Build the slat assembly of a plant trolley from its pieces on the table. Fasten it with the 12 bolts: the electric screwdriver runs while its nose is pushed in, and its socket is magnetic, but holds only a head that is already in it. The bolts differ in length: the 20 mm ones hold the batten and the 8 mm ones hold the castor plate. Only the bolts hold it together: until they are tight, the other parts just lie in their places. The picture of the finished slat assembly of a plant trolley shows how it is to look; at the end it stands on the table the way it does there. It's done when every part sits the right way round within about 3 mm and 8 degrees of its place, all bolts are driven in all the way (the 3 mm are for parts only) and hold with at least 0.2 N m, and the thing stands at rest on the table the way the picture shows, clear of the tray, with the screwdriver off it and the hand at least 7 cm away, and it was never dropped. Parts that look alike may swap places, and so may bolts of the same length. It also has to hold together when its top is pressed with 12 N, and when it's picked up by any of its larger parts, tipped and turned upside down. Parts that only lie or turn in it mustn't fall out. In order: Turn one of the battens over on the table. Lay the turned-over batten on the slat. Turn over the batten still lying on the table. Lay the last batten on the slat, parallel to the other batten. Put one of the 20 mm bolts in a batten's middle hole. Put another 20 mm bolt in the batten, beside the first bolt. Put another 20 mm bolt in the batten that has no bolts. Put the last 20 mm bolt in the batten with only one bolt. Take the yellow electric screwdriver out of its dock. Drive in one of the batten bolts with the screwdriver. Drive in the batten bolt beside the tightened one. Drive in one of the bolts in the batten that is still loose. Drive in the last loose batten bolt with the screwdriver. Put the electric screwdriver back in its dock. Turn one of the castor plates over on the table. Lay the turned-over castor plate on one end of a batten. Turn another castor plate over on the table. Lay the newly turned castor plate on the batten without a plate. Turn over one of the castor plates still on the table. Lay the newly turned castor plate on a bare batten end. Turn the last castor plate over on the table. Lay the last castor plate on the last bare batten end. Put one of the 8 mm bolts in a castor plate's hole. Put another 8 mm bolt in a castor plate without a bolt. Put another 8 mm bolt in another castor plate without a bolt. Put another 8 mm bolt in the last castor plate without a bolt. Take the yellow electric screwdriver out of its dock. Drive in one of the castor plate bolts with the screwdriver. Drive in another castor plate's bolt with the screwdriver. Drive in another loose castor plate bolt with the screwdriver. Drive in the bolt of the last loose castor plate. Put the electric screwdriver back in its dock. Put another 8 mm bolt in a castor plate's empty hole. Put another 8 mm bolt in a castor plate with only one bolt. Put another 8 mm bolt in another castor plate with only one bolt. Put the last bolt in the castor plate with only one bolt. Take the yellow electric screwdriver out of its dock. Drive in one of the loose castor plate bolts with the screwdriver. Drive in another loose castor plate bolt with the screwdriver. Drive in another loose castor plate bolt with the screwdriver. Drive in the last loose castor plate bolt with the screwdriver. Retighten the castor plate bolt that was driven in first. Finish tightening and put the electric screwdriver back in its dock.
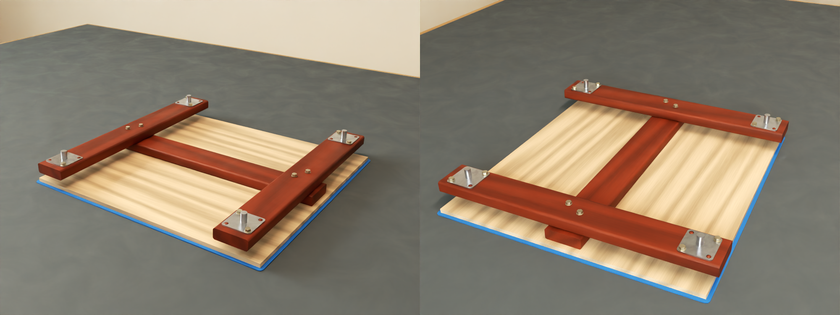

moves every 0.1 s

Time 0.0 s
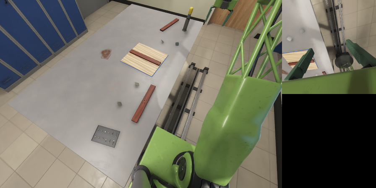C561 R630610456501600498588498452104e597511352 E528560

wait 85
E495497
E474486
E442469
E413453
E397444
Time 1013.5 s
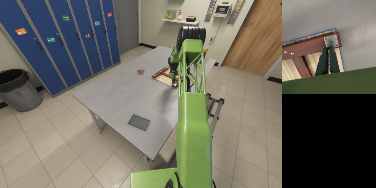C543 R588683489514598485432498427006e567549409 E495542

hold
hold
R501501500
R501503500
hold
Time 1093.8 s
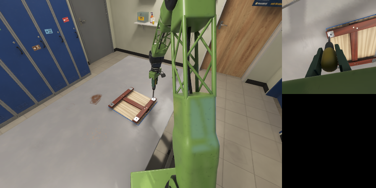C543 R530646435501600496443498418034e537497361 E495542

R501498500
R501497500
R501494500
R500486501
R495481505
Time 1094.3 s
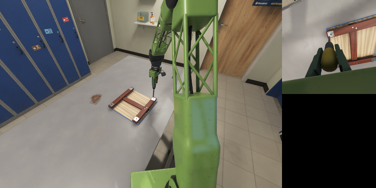C543 R530643435502600496442498418034e537496358 E495542

R482483514
R471486522
R464489527
R461491529
R461495530
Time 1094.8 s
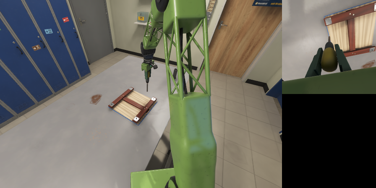C543 R514635447503600496442498418034e528499362 E495542

R461498530
R462499530
R463502530
R462505529
R462508528
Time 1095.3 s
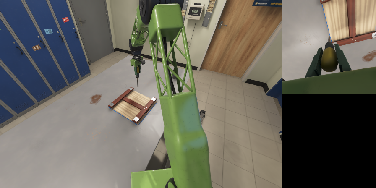C543 R495635462503600496442498418034e516510373 E495542

R465511526
R471512523
R477510517
R484505510
R493502505
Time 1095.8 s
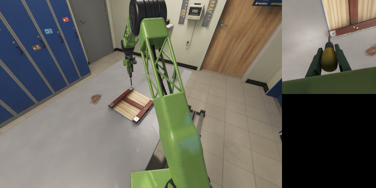C543 R478641474503600496442498418034e507521381 E495542

hold
hold
hold
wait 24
R500499500500499500500
R499497500500495500500
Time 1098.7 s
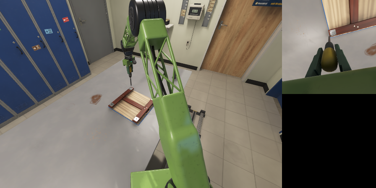C543 R477641475502600496443498418034e507521382 E495542

R498496500500489500500
R498497500500482500500
R497499500500476500500
R497500499500473500500
R497500499500472500500
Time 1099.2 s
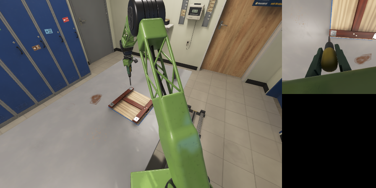C543 R476641475504600497477498403034e506520381 E495542

R497500500500471500500
R496500500500472500500
R497500499500473500500
R497500499500474500500
R497499500500480500500
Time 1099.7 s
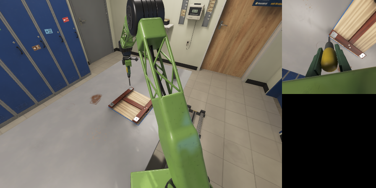C543 R473641474505600499530498405034e505520380 E495542

R498499500500487500500
R500499500500493500500
hold
hold
hold
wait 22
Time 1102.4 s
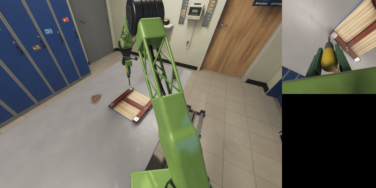C543 R473641474505600500542498409034e505520380 E495542

R500498500500498500500
R499497500500494501500
R499496499500488501500
R500498498500480500500
R499500497500475500500
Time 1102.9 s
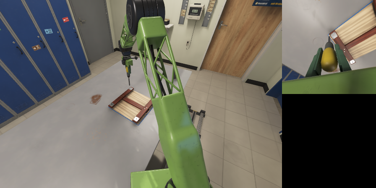C543 R473640474504600501559498419034e505519379 E495542

R498501497500473500500
R499500496500472500500
R499499496500472500500
R499499497500472500500
R498500497500473500500
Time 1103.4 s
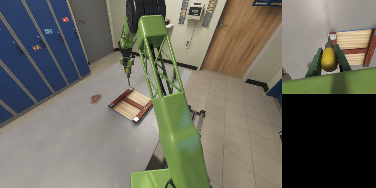C543 R472641472503600503592498461034e505517377 E495542

R498500497500475500500
R499499498500481500500
R499499499500488500500
R499499499500494500500
hold
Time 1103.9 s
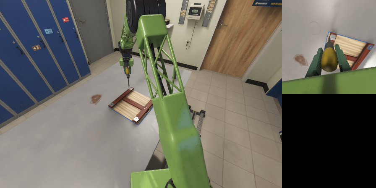C543 R471641471502600503600498491034e505517377 E495542

hold
hold
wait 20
R501499501
R502496504497500501500
R503492509493500503500
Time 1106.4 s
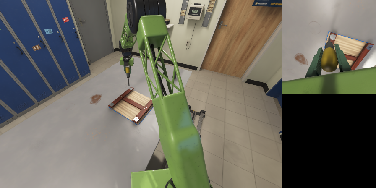C543 R471640471501600502600499491034e506517378 E495542

R506494516489500504500
R508499521486500505500
R507505519487500505500
R505508513491500504500
R502505507495500502500
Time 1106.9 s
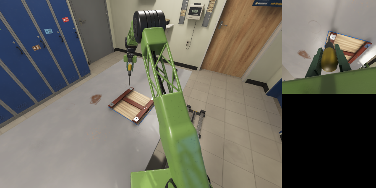C543 R475641481493598479599505491034e510531392 E495542

hold
hold
R500499499
hold
hold
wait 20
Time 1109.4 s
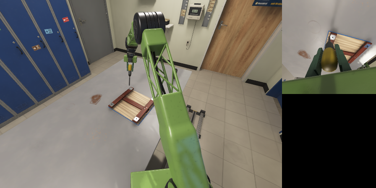C543 R475641481493597479599505491034e510532393 E495542

R504500501
R509502502500500501500
R509503501
R506504500
R503505499
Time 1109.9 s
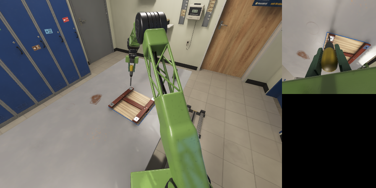C543 R478643481492597479599506491034e512533394 E495542

R502505499
R500502499
R500500500
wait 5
R499500499
R499501499
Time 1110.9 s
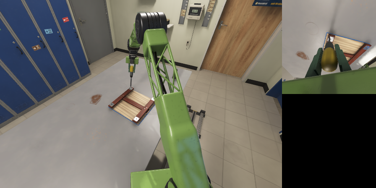C543 R478644481492597479599506491034e512533394 E495542

R499502499
R500502499
R500502499
R500502499
R499503499
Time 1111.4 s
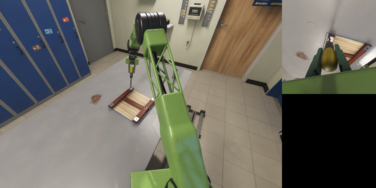C543 R478646481492597479599506491034e512533394 E495542

R499503499
hold
hold
R500503499
hold
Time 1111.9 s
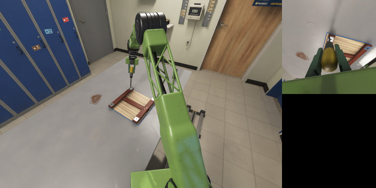C543 R478646481492597479599506491034e512533394 E495542

hold
hold
hold
hold
hold
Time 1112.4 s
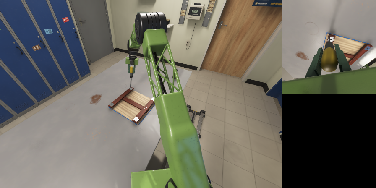C543 R478646481492597479599506491034e512533394 E495542

hold
R499502498501500500500
R498501497502500499500
R498500496503500499500
R498501495503500499500
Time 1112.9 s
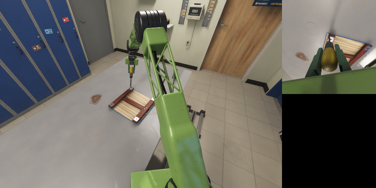C543 R478645480493598482599505491034e512531392 E495542

R498500496503500499500
R498499496502500498500
R498501496502500499500
R498501496502500499500
R498501496502500499500
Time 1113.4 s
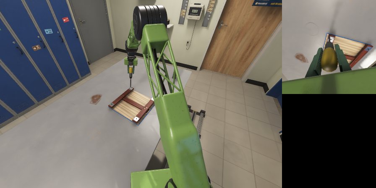C543 R477645478495599489600504491034e510527388 E495542

R498501496503500499500
R499500496503500499500
R498500496502500499500
R498501496502500499500
R498501496503500499500
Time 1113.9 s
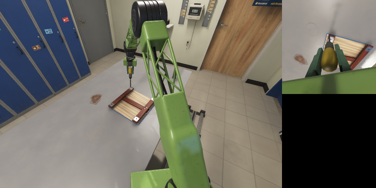C543 R476645475498600495600502491034e509523384 E495542

R498501495503500499500
R497501495502500499500
R498501496502500498500
R498501496503500499500
R498501496503500499500
